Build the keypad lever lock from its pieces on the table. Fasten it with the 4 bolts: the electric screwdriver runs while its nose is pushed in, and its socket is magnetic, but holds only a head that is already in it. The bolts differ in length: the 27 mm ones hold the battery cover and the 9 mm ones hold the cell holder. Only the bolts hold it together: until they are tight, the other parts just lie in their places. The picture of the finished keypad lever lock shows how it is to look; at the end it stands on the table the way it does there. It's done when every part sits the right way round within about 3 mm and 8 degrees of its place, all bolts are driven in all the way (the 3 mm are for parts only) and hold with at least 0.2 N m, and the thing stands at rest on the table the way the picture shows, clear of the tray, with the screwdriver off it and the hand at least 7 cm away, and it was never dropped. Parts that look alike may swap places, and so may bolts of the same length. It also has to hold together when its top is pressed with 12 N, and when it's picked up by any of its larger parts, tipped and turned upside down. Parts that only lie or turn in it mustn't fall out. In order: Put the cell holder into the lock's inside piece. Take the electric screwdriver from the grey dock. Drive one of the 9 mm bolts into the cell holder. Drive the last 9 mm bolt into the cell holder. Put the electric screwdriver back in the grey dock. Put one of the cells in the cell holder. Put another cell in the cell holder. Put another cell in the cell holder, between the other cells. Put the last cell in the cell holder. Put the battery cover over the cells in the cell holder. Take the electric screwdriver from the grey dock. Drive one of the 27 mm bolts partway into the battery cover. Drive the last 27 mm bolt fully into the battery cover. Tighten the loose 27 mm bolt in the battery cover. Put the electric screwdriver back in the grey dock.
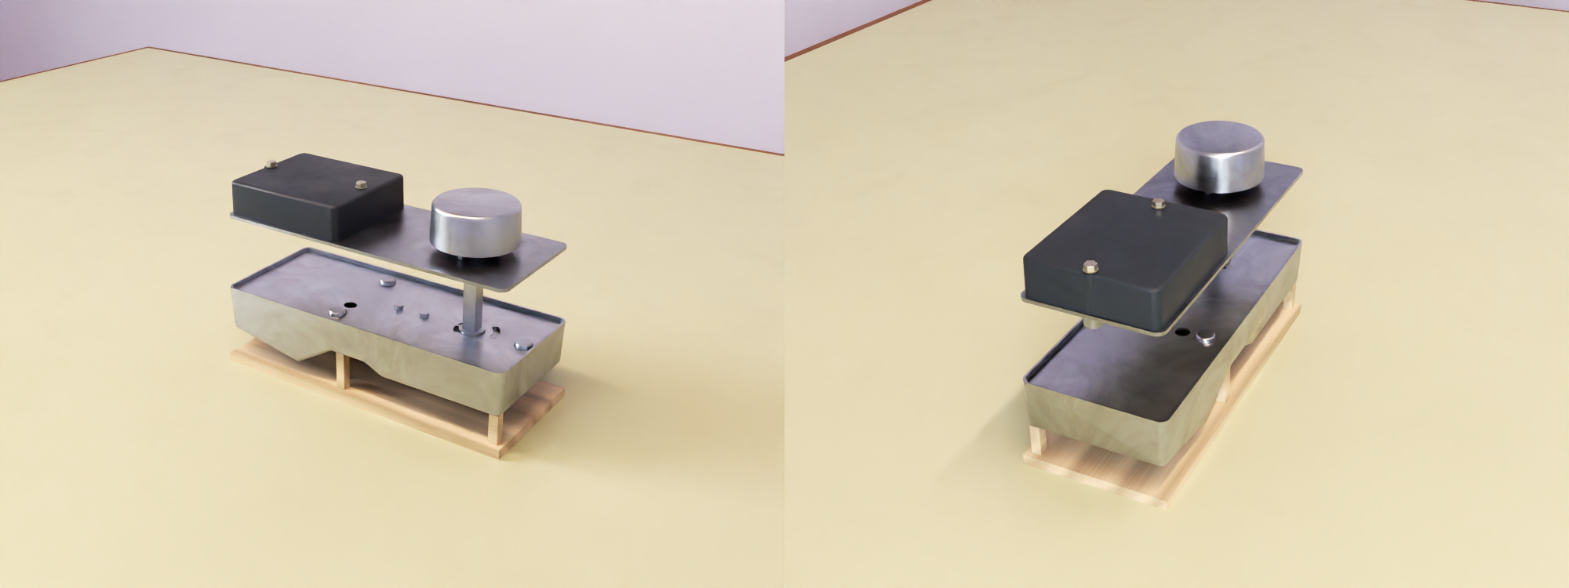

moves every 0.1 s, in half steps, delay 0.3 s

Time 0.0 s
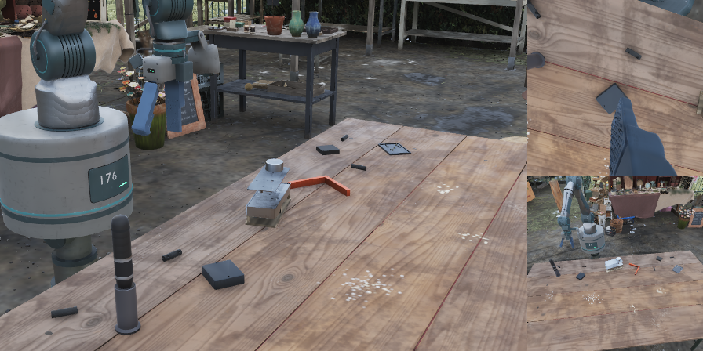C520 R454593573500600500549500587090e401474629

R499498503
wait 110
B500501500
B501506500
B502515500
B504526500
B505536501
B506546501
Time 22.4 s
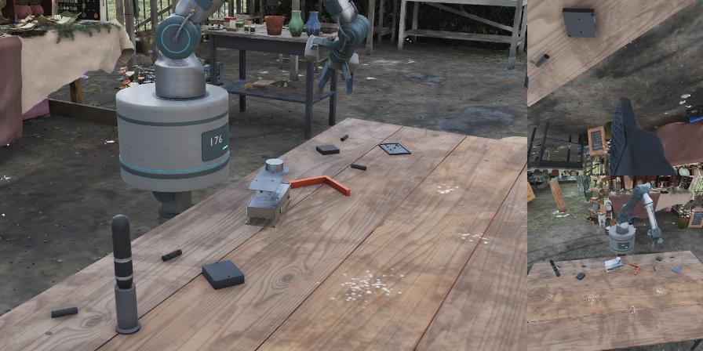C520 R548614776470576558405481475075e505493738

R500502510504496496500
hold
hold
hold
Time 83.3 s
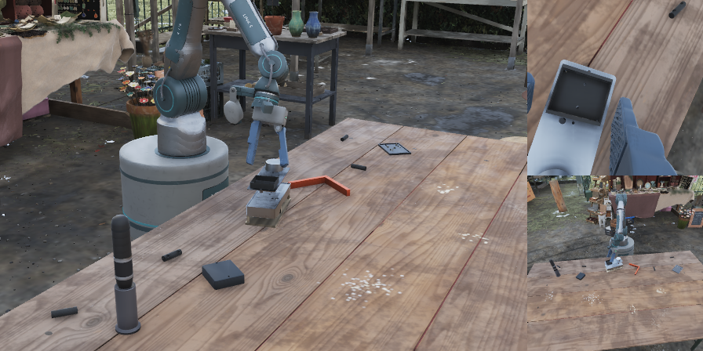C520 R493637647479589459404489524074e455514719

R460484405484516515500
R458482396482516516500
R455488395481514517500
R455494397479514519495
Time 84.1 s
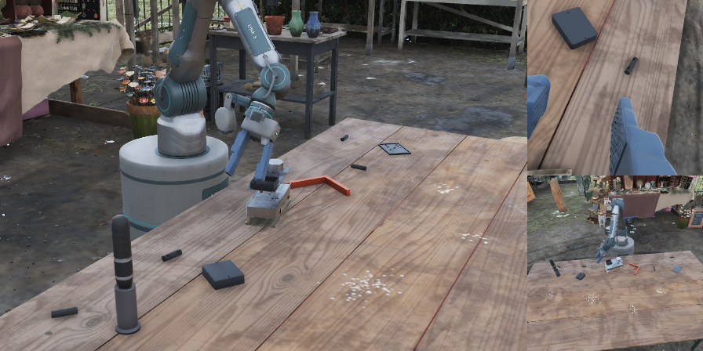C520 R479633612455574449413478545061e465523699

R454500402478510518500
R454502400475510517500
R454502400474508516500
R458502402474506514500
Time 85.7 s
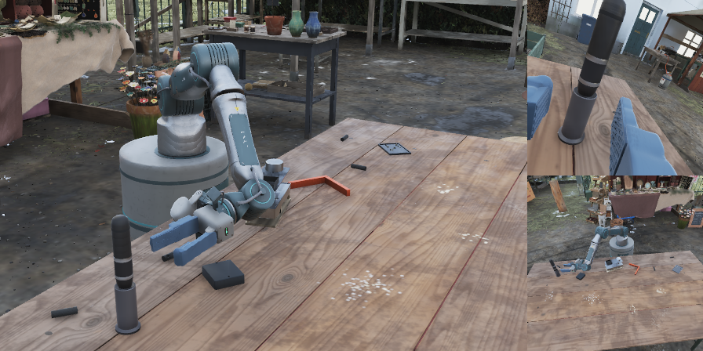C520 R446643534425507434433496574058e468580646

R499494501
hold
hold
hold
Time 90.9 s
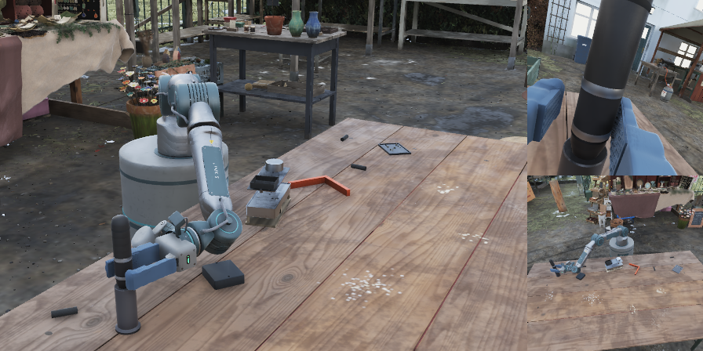C520 R431643516426500433433501574044e459595639

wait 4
R500496503500500500492
R499498501
R499500501500500500460
R499500501500500500466
hold
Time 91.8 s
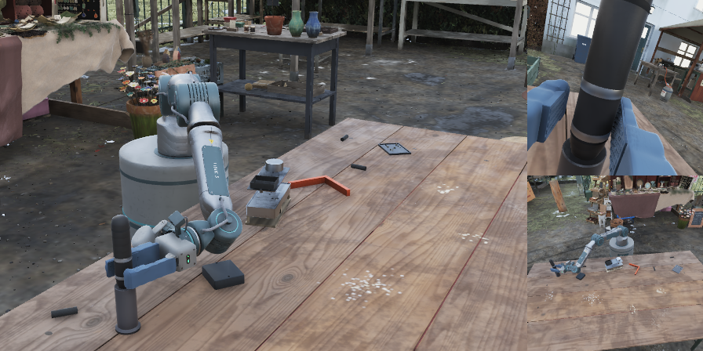C520 R431643516426500433433500574033e459595639

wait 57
R497488503
R497468503
R497446503
R499428504
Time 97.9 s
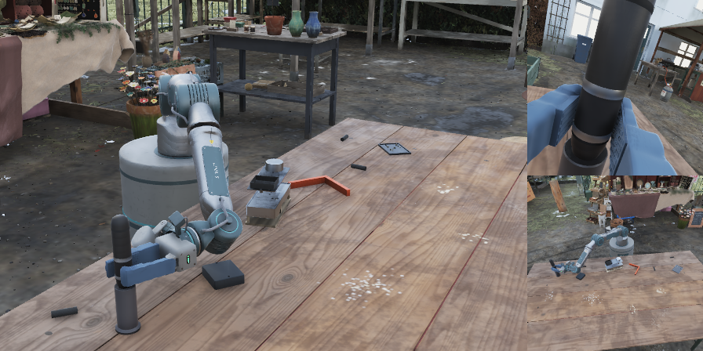C520 R431643516426500433433500574030e459595639

R500420503
R500408500
R499402501
R499406504499500499500
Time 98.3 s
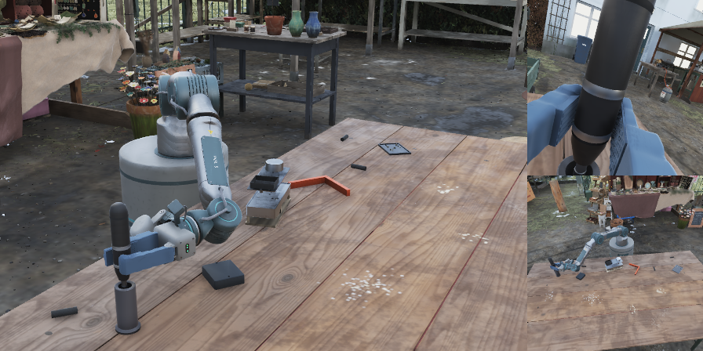C520 R431633515426500433433500574030e459587641

R500420506
R502440504
R500462503
hold
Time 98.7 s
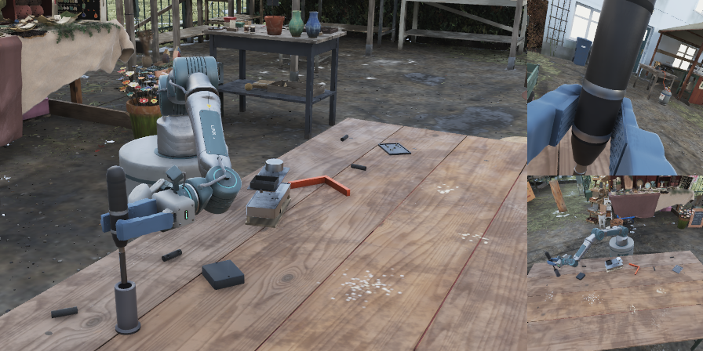C520 R431615515426501433433500574030e458576645

hold
hold
hold
hold
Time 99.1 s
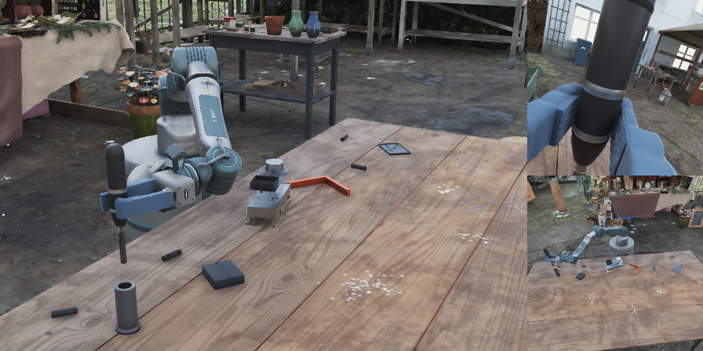C520 R431609515426501433433501574030e458574645

hold
R500494503 B500505500
B500515500
B500530500
B500543500
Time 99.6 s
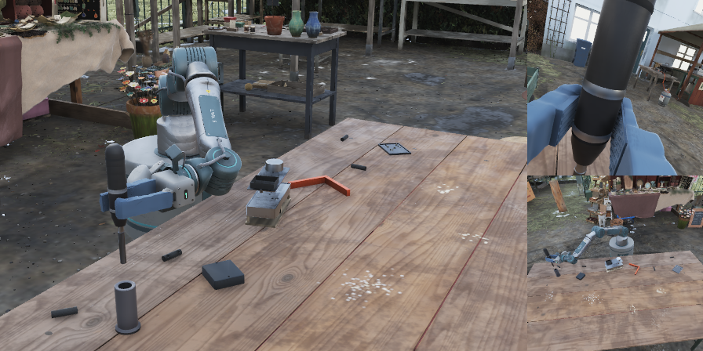C520 R431610515426501433433500574030e458574646

B500554500
B500562500
B500566500
B500566500
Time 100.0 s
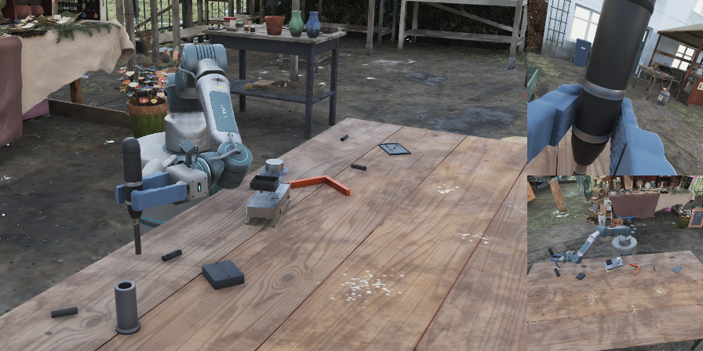C520 R439609529426500433433501574030e466574660

B501562500
B501555500
B500544500
B500531500
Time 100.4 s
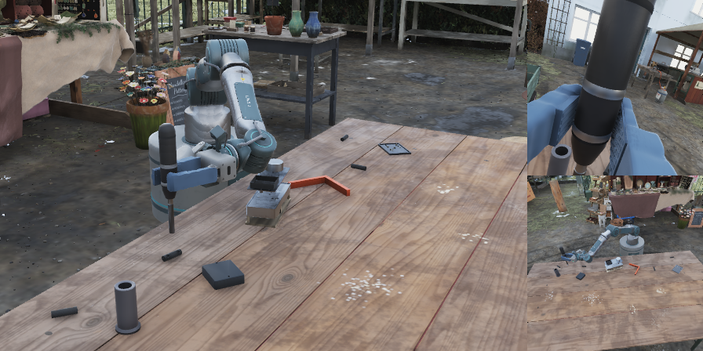C520 R452609552426500433433501574030e478574682

B500516500
hold
hold
hold
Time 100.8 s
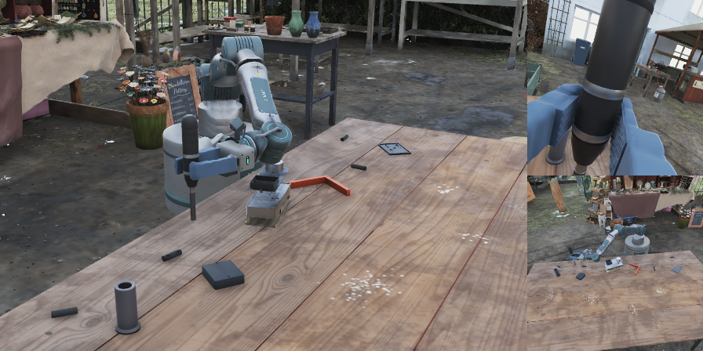C520 R458609564426500433433501574030e485575694

hold
hold
hold
hold
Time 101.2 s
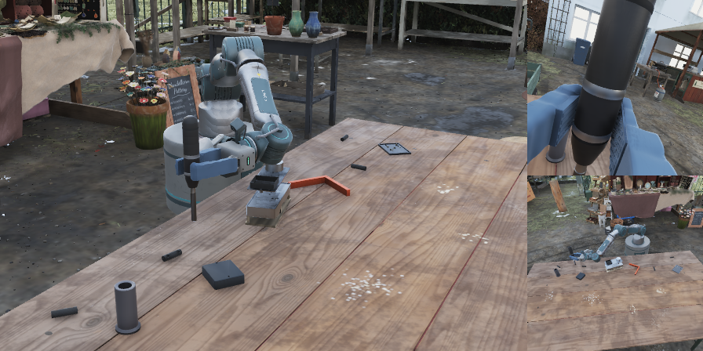C520 R458609564426500433433501574030e485574694

hold
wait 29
R504496514501500496500
R513496533504502490500
R529494558507504483500
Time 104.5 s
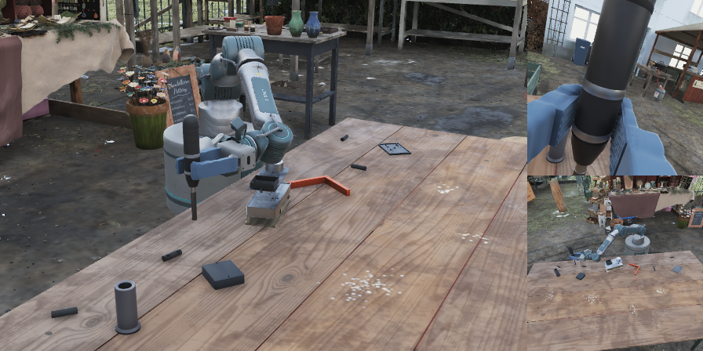C520 R458609564426500433433501574030e485574694

R542496580509506477500
R550498597511506470500
R553504606511508468500
R552506606510510468500
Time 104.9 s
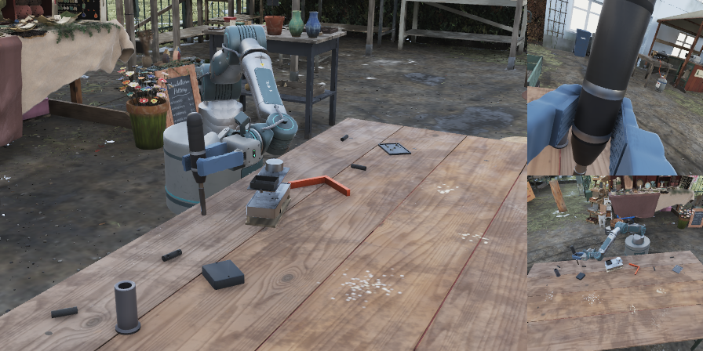C520 R463610574425511435435504576030e488563700

R553514605511510469500
R552514602509510470500
R551512603510512471500
R550512605509512471500
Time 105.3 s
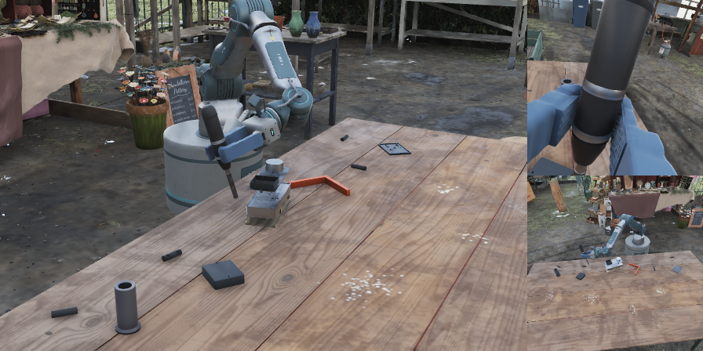C520 R475612597427533441441513580030e491548713

R551514608508512471500
R550516610509514471500
R551514608510514472500
R552514605511514472500
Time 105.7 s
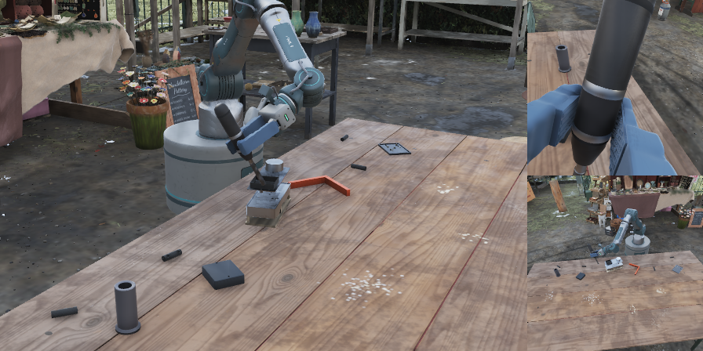C520 R484615615430548447449518584030e493537724

R553514602511514472500
R554516600512514472500
R553516602511514472500
R552516604512516474500
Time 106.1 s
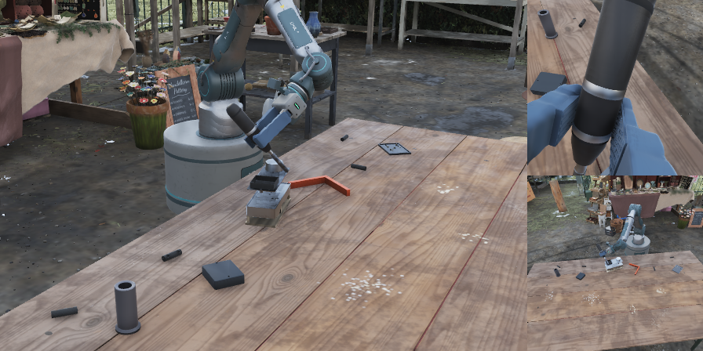C520 R494618636436564457461521590030e493530735

R552514604513516475500
R554512605515516475500
R553512607514516476500
R555512609515516478500
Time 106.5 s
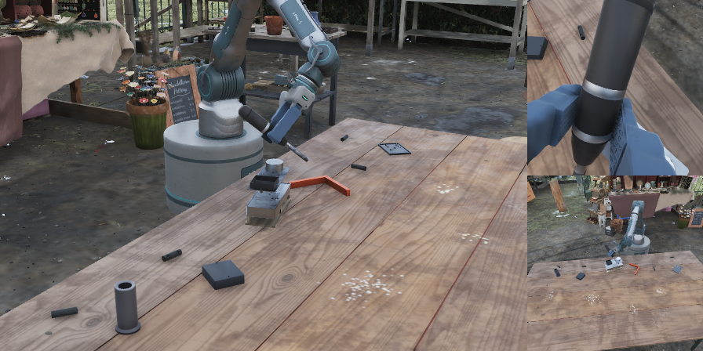C520 R505622656445577469474519595030e493525744

R556516610516516478500
R558514608517516478500
R559514608519516480500
R560510606520516482500
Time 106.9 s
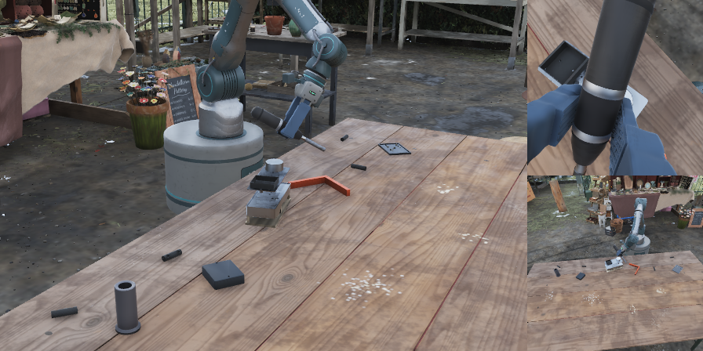C520 R516626677455587482487513598030e492521752

R556508606519516481500
R553510606521516483500
R552512607522516484500
R554514607524518488500
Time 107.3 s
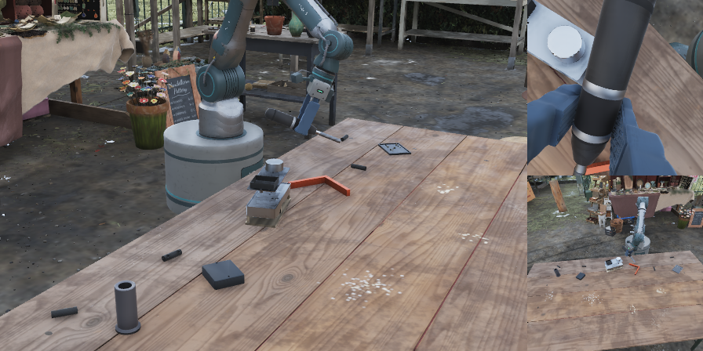C520 R527629698465594498499502600030e492519758

R557514607523518489500
R560514609523518490500
R558518610525516491500
R556520608525516494500
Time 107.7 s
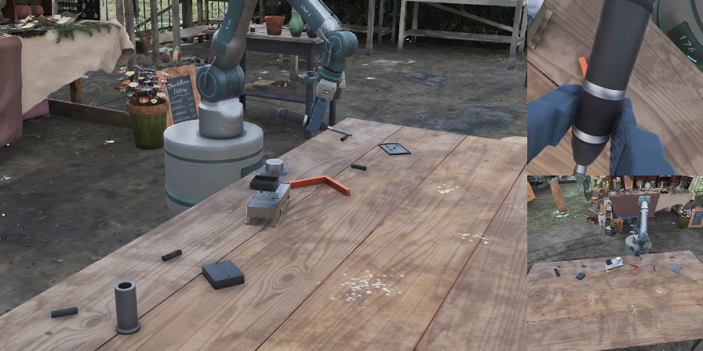C520 R538632719475596515510487599030e493519761

R553520606526516495500
R553518605526518496500
R548514603527518499500
R549512604527516500500
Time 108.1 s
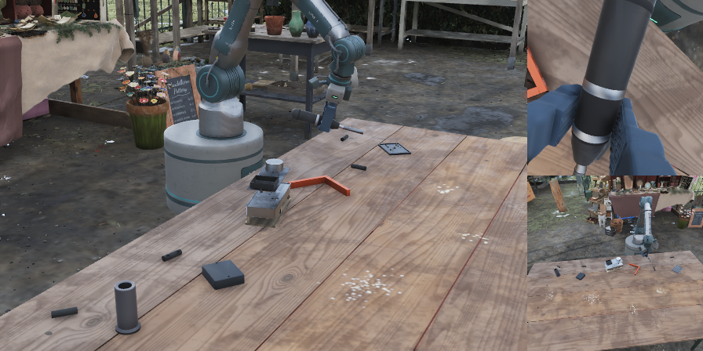C520 R549636741481593533520471594030e498520763

R554512604528516501500
R555516603527516503500
R553518599527516506500
R550518598526516508500
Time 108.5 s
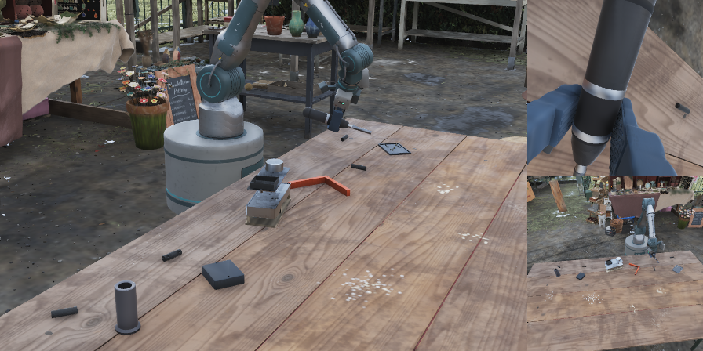C520 R560640762486585551530455584030e505523763

R549518599526518507500
R547518602524518507500
R547520602524516509500
R547522603522514510500
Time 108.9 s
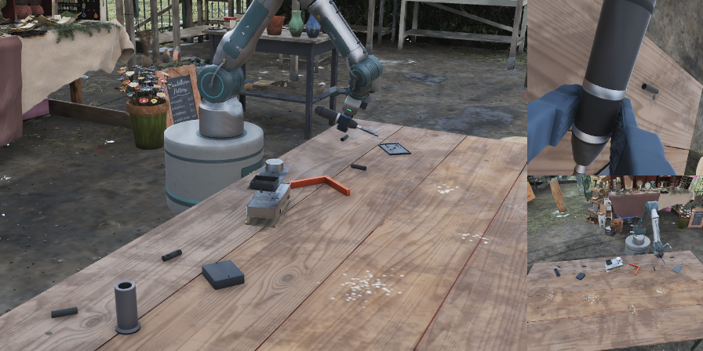C520 R570644782488574566541444571030e516528764

R546524597521516510500
R539526580517514508500
R527530549511508505500
R514526522507504502500
